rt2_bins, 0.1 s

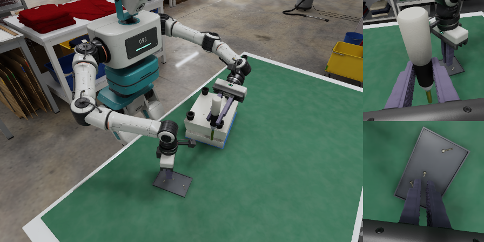R 556 -311 44, -2 -1 -100, 54 -84 -1, 10. L 626 -114 251, 7 -89 -46, -100 -8 0, 29. Base. Camera 916 -694 840, -45 58 -68, 79 61 0

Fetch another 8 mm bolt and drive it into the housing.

0 128 128 123 128 128 128 215 128 128 128 128 128 128 255 128 128 128
